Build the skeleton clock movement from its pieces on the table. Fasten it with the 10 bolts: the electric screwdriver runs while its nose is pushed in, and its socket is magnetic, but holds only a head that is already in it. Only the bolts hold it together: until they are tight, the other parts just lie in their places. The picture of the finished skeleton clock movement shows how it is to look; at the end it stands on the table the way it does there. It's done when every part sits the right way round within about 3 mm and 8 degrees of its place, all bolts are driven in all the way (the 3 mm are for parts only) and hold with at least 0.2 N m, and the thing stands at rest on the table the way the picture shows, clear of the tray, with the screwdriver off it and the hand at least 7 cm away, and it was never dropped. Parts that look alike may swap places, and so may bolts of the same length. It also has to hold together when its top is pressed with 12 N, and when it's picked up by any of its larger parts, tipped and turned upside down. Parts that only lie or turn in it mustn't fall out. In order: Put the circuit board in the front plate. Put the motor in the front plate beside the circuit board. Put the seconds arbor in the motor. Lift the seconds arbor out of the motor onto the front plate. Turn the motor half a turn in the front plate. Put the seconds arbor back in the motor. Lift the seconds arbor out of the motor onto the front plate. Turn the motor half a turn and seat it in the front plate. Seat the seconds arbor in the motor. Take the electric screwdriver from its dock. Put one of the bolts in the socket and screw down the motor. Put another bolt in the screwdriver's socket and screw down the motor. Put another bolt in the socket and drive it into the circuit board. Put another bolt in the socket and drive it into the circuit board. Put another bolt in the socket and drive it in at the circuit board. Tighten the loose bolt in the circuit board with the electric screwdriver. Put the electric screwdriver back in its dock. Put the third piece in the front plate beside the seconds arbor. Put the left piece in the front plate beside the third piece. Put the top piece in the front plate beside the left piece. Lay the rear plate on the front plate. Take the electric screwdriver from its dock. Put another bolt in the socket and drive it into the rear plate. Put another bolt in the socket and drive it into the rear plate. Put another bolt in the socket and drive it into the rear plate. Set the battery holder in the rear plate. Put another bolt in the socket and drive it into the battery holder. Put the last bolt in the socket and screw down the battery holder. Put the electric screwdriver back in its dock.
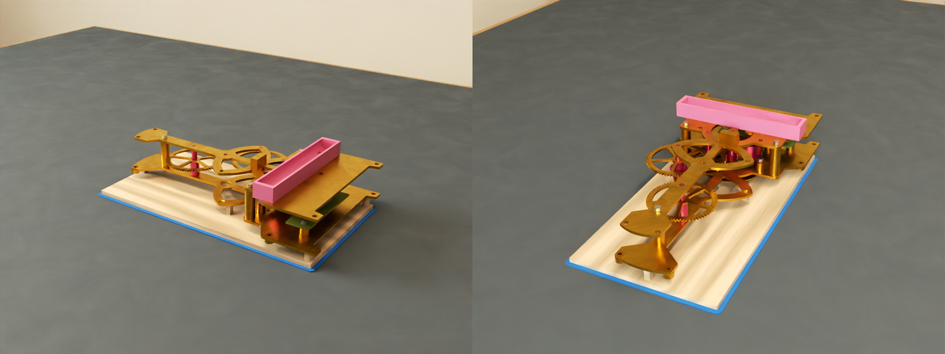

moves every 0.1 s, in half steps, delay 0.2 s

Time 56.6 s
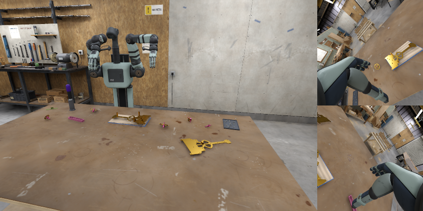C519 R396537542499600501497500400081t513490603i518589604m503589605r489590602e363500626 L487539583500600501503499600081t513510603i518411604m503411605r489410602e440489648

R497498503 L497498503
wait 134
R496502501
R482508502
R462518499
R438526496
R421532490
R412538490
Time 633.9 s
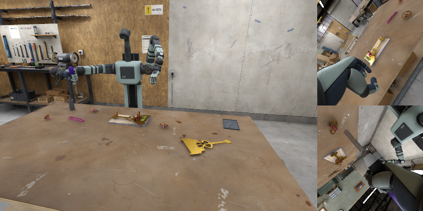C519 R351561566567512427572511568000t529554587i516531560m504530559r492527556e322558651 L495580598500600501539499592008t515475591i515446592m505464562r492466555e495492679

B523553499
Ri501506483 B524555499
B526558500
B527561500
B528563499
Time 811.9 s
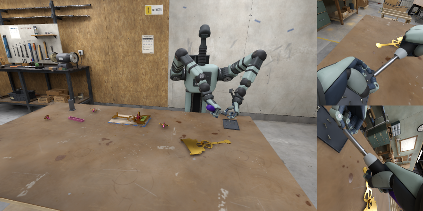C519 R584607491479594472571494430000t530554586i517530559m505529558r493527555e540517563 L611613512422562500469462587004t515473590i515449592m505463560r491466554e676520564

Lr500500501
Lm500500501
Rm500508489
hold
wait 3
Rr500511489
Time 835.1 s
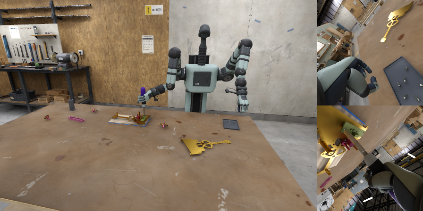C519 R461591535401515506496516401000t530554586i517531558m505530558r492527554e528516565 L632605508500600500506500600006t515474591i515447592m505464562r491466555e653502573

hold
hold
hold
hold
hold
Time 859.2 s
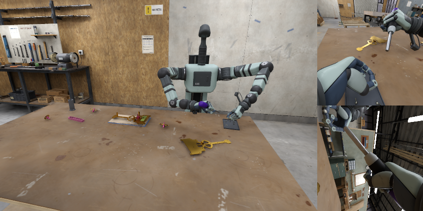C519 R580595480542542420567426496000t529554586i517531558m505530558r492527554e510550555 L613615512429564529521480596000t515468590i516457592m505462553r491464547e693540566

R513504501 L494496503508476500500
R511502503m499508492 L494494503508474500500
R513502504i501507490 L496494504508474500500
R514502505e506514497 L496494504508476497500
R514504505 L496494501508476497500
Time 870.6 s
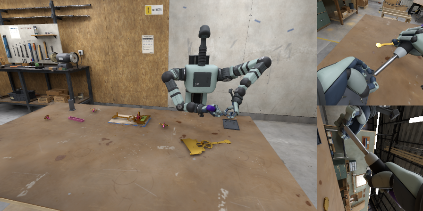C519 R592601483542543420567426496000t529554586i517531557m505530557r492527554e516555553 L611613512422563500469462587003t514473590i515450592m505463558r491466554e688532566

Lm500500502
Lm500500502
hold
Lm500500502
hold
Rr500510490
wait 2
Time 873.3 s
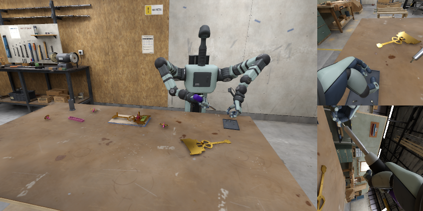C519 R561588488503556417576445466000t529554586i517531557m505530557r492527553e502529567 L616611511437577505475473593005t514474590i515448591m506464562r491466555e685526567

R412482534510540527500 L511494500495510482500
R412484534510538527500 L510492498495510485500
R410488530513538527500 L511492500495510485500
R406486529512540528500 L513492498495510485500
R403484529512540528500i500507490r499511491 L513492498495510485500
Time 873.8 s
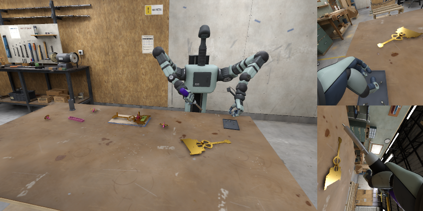C519 R538585496465559427571466438000t529554586i517531557m505530557r492527553e501512582 L619610510449586507479480596005t514474590i515448591m506464562r491466555e682522568

R402484530510540527500 L513492498494508483500
R403482529510540527500e548472508 L514492500494508483500
R407480527510540527500 L513494501495510485500
R409480523510540527500i501507490 L511494500495510485500
R408482520512540528500 L513492498495510485500
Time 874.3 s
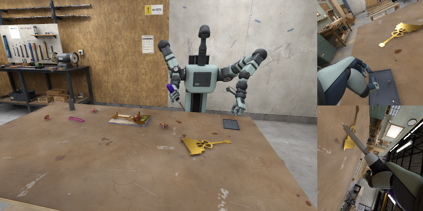C519 R511581504429552452550488414000t529554586i516531557m505530557r492527554e512502587 L623609510463593507485487598005t514474590i515448591m506464562r491466555e679518569

R410482522512540528500 L511494500497510483500
R410482524510540527500 L510494501497510483500
R407482524510538527500 L511494500494510483500
R404484525510538527500e518522464 L511494500494510483500
R406486523510538527500 L511494500495510485500
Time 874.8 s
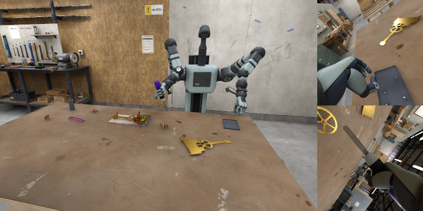C519 R486576512407534486517506402000t529554586i517531557m505530557r492527553e523501582 L627607509478597505493493600005t514474590i515448591m506464562r491466555e675515569

R409490523509538525500 L511494500495510485500
R414502526509536525500 L513494501495510485500
R420520526507532521500 L513494501495510485500
R451540517504520513500r499510490 L510496501497508486500
R483552506 L506496503497506489500
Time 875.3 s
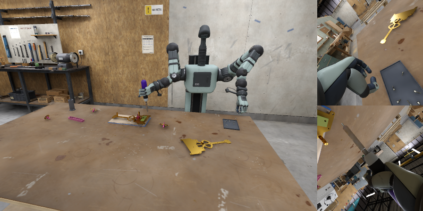C519 R461576519403512520482515403000t529554586i517531557m505530557r492527553e525511570 L631606508493600502502498600005t514474590i515448591m506464562r491466555e672512570

R501546501 L506498503497504492500
R506530503e497530480 L506498503
R506514503 L503498503500502497500
hold
R500498503499500499500
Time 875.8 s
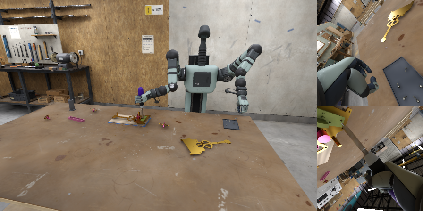C519 R460586520403510523478515404000t529554586i517531557m505530557r492527553e524520563 L632606508500600501505499600005t514474590i515448591m506464562r491466555e670511570

Ri502507491
hold
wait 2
R503496503i501507491
hold
hold
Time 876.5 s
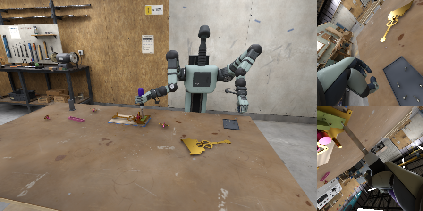C519 R460586520403510523478515403000t529554586i517531557m505530557r492527553e524520563 L632606508500600501506499600005t514474590i515448591m506464562r491466555e670511570

hold
Rr499510491
hold
Rm500508493
Ri500507491
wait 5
Ri501507491
hold
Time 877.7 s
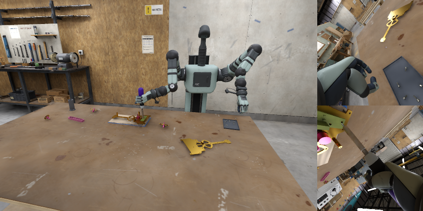C519 R460586520403510523478515403000t529554586i516531557m505530557r492527553e524520563 L632606508500600501506499600005t514474590i515448591m506464562r491466555e670511570

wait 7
R500498500
R499500499i502507491
R499502499
R499502499
hold
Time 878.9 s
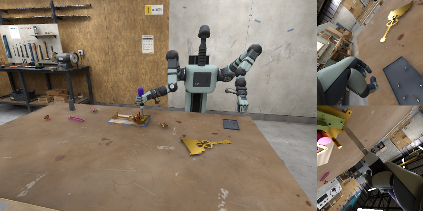C519 R459587519403510523478515404000t529554586i517531557m505530557r492527553e524521563 L632606508500600501506499600005t514474590i515448591m506464562r491466555e670511570

R501500501
Ri501507491
hold
R501498501
hold
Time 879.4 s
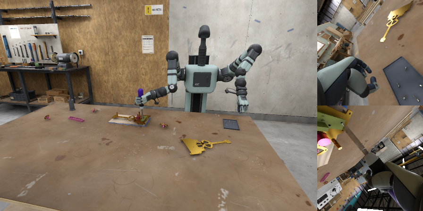C519 R459587519403510523478515404000t529554586i517531557m505530557r492527553e524521563 L632606508500600501506499600005t514474590i515448591m506464562r491466555e670511570

R500500503
Ri500507491
R500500503
hold
R501500501
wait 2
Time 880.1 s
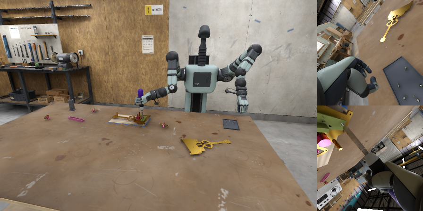C519 R459588519403510523478515403000t529554586i516531557m505530557r492527553e524522562 L632606508500600501506499600005t514474590i515448591m506464562r491466555e670511570

R500498503i501507491
R500500503
hold
hold
R500500503
hold
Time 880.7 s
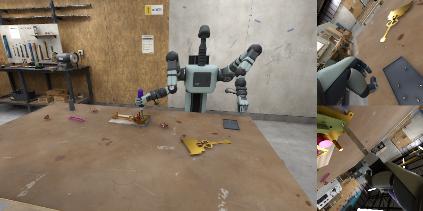C519 R459589519403510523478515403000t529554586i516531557m505530557r492527553e524522562 L632606508500600501506499600005t514474590i515448591m506464562r491466555e670511570

R501500501
hold
hold
R501498501
Ri502507491
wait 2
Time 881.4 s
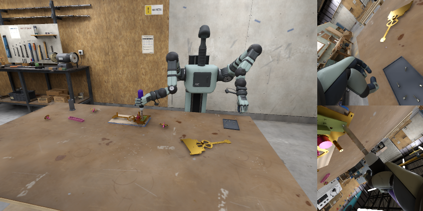C519 R459589519403510523478515404000t529554586i517531557m505530557r492527553e524523561 L632606508500600501506499600005t514474590i515448591m506464562r491466555e670511570

hold
hold
R503500503
Ri501507491
R501500501
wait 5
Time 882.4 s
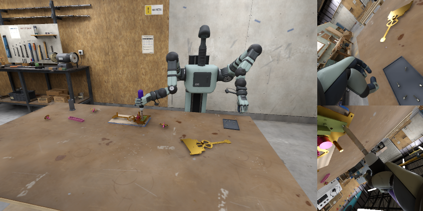C519 R459589519403510523478515403000t529554586i517531557m504530557r492527553e524523561 L632606508500600501506499600005t514474590i515448591m506464562r491466555e670511570

Ri500507491
hold
hold
hold
hold
hold
Ri501507491
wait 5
Ri502507491
hold
Rm501508492
hold
hold
hold
hold
Ri501507491
Rm500508493
hold
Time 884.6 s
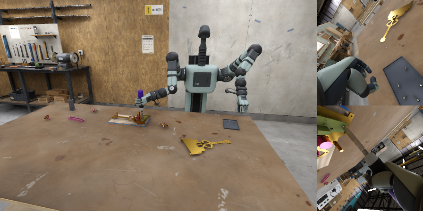C519 R459589519403510523478515403000t529554586i517531557m505530557r492527553e524523561 L632606508500600501506499600005t514474590i515448591m506464562r491466555e670511570

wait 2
R500496503
hold
R500496503i500507491
R501496504m499508493
hold
R500498503
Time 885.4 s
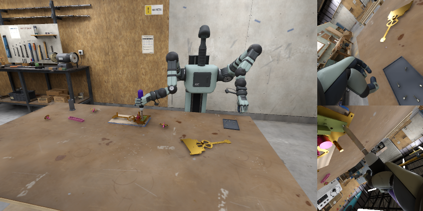C519 R459589519403510523478515403000t529554586i516531557m505530557r492527553e524523562 L632606508500600501506499600005t514474590i515448591m506464562r491466555e670511570

R500500503r500511491
hold
Ri501507491
Rm501508492r499510491
hold
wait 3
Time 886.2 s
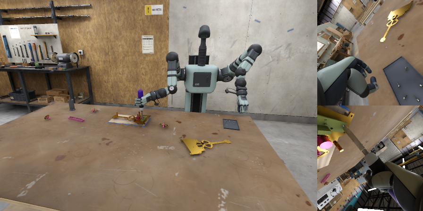C519 R459589519403510523478514403000t529554586i517531557m505530557r492527553e524523562 L632606508500600501506499600005t514474590i515448591m506464562r491466555e670511570

hold
hold
hold
hold
Ri502507491
Rr498510491
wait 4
Ri501507491
hold
Rr500510491
hold
Rm499508493
Ri500507490
hold
Rr499510490
hold
Rm501508492
hold
hold
hold
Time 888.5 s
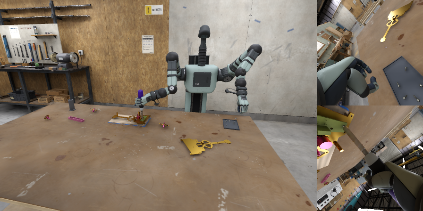C519 R459589519403510523478514403000t529554586i516531557m505530557r492527553e524523562 L632606508500600501506499600005t514474590i515448591m506464562r491466555e670511570

Ri501507491
hold
hold
R500496503r499510491
R500494503m500508493
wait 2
R500494503
R500496503i501507491
R500498503
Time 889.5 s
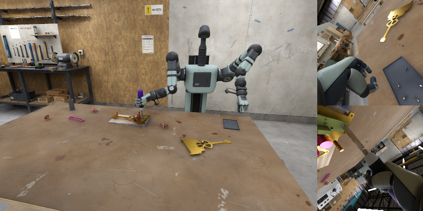C519 R459589519403510523478515403000t529554586i517531557m505530557r492527553e524523562 L632606508500600501506499600005t514474590i515448591m506464562r491466555e670511570

R501500504
hold
hold
hold
hold
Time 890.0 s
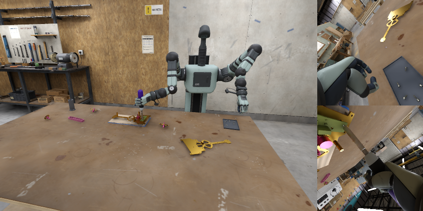C519 R459589519403510523478514403000t529554586i517531557m505530557r492527553e524523561 L632606508500600501506499600005t514474590i515448591m506464562r491466555e670511570

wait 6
Ri502507491
hold
hold
hold
hold
Ri501507491
hold
hold
Ri500507490
hold
hold
hold
hold
hold
R500498503
R500496503r498510491
R500494503
hold
hold
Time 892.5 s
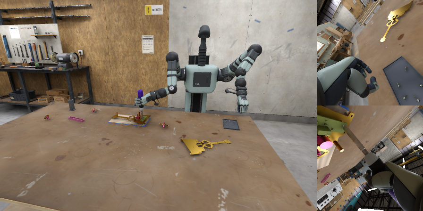C519 R459589519403510523478514403000t529554586i517531557m505530557r492527553e524523562 L632606508500600501506499600005t514474590i515448591m506464562r491466555e670511570

R500496503r499510491
hold
R500498503i501507491
hold
Rr500510491
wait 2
